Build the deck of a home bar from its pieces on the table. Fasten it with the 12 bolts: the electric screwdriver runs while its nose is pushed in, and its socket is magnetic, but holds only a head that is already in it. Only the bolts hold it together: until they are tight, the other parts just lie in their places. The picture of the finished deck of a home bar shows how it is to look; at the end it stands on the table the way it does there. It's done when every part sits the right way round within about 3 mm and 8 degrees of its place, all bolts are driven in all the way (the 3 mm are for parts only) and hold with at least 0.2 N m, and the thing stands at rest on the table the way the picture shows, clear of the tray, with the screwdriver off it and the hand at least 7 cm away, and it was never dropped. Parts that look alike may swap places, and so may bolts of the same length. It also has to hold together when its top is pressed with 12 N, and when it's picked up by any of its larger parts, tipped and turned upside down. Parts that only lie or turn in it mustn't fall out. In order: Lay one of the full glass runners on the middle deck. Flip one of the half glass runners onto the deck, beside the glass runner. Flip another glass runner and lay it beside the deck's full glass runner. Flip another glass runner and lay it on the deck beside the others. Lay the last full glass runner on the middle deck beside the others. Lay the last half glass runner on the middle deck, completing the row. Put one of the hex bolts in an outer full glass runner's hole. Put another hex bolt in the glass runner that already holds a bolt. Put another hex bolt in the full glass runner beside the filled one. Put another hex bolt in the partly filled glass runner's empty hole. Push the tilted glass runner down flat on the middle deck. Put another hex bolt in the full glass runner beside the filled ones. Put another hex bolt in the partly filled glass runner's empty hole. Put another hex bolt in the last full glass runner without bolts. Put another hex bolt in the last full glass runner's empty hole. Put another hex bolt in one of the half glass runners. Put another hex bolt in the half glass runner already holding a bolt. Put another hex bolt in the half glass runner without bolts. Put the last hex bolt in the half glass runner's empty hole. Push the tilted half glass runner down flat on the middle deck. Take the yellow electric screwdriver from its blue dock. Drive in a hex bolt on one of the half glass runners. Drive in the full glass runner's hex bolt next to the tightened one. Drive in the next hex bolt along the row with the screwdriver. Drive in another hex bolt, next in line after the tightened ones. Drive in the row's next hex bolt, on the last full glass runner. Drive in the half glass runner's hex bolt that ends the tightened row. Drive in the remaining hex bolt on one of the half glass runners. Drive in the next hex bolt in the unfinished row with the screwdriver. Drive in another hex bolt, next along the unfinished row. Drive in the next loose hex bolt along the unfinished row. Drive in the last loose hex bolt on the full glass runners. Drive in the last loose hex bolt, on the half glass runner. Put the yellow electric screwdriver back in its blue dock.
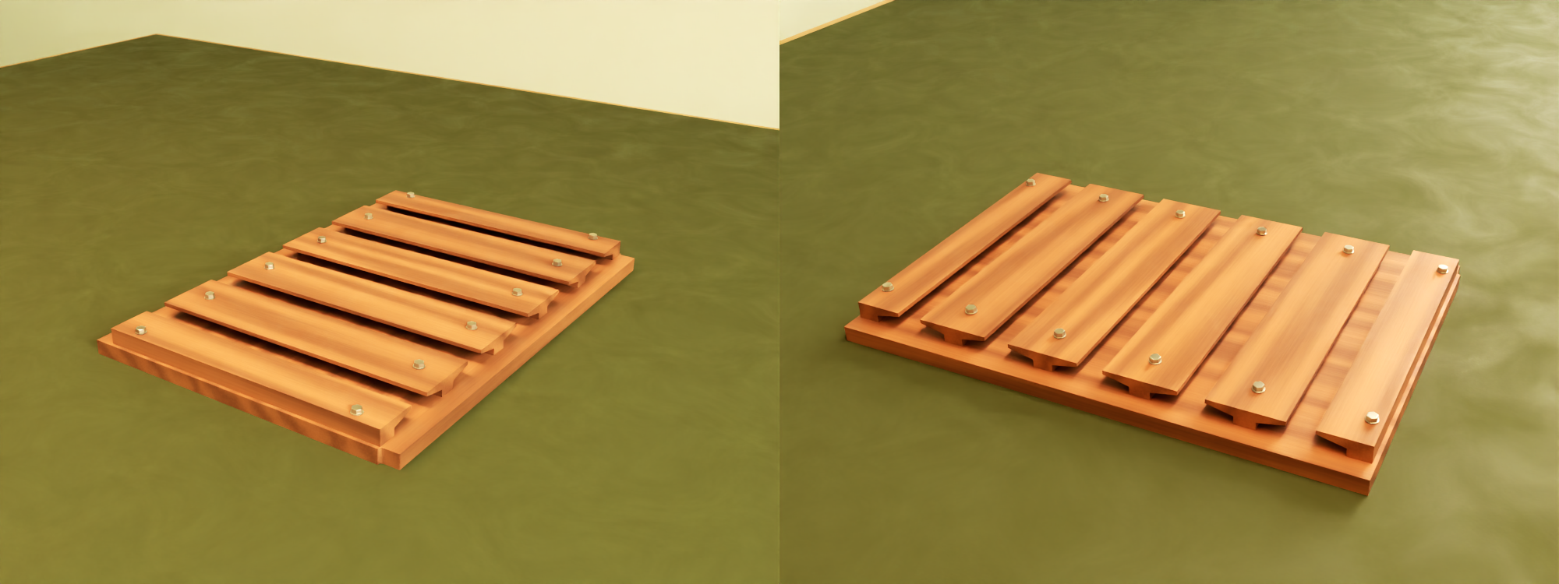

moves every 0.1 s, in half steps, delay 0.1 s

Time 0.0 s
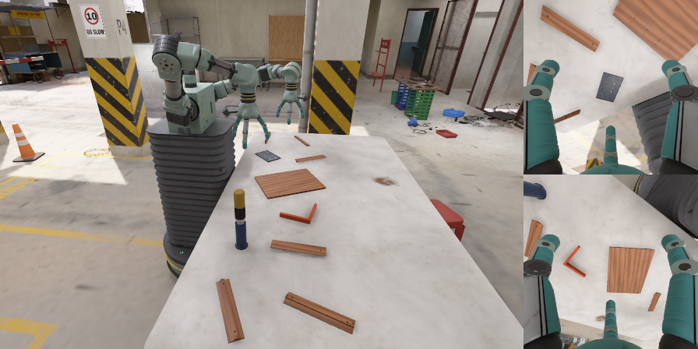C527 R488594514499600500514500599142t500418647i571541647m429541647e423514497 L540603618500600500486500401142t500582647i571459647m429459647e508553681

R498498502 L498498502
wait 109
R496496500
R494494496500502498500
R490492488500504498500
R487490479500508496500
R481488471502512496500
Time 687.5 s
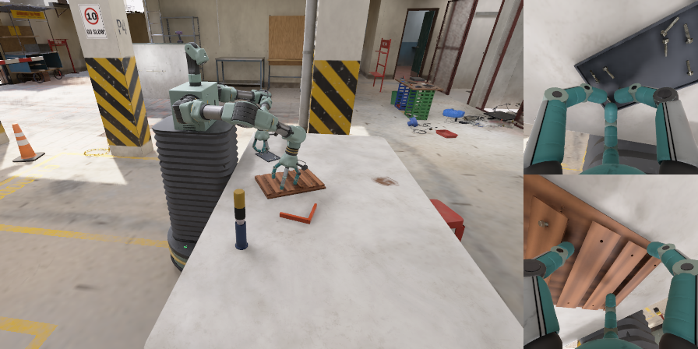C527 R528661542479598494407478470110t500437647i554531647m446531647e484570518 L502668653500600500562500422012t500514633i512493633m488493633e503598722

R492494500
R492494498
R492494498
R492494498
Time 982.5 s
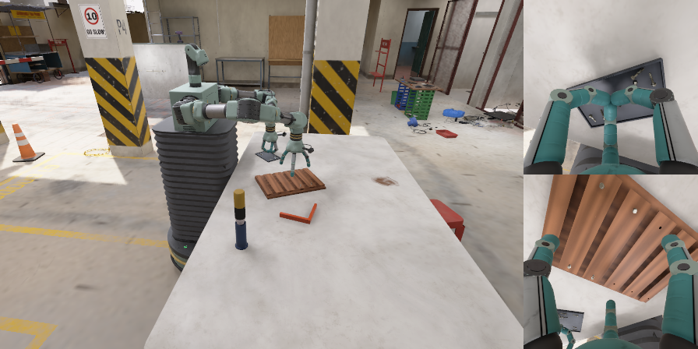C527 R542650562499600500405499469142t500418647i571541647m430541647e487568524 L516667646501600510570506429002t500509631i507495632m493495631e510595709

L559496382500450500500
L556500390500454500500i498502498
L548508408498460500500
L537516427498470498500
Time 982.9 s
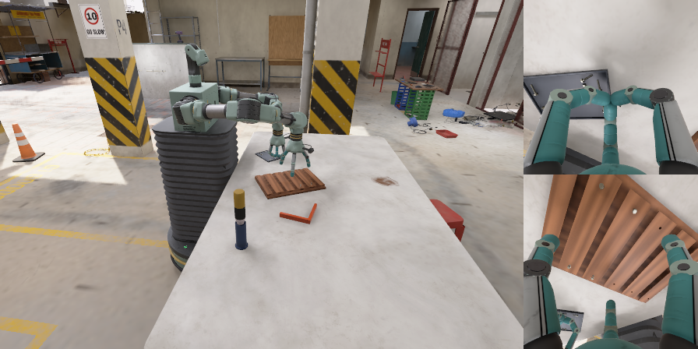C527 R542650562499600500405499469142t500418647i571541647m430541647e487568524 L525667628499599510586506449001t500509631i507495632m493495631e514597691

L524524453498480498500i497502498
L511526472500488498500m504502497
L504522488
L500516496m503502497
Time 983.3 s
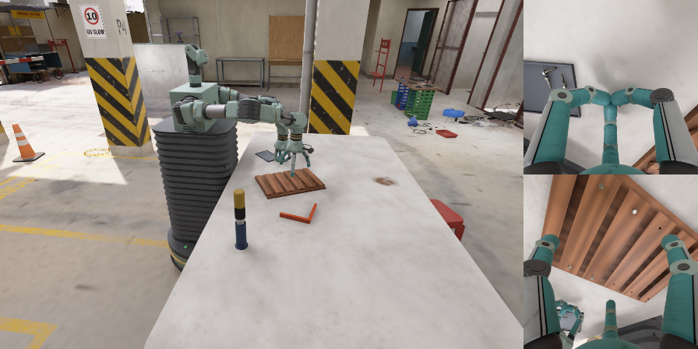C527 R542650562499600500405499469142t500418647i571541647m430541647e487568524 L530671619497599510592506462001t500509631i507495632m493495631e515601680

Lt500499500i499501499m502501499
Lt500501500i501500500m499500500
Lt500502500i502499500m498499500
hold
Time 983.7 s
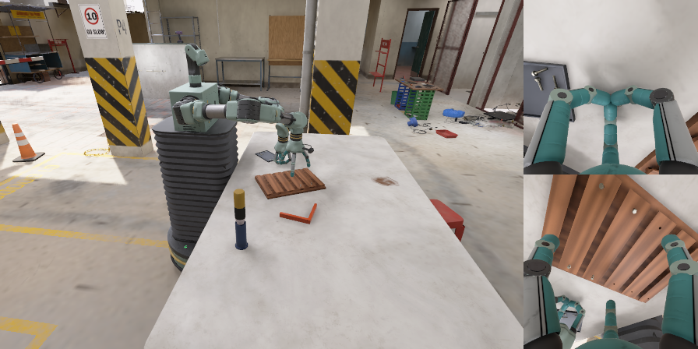C527 R542650562499600500405499469142t500418647i571541647m430541647e487568524 L531672618498599510592506462002t500509631i507495632m493495631e514602680

Li502499500
Lt500502501i503499501m497499501
Lt500503501i503499501m497498502
L498494502
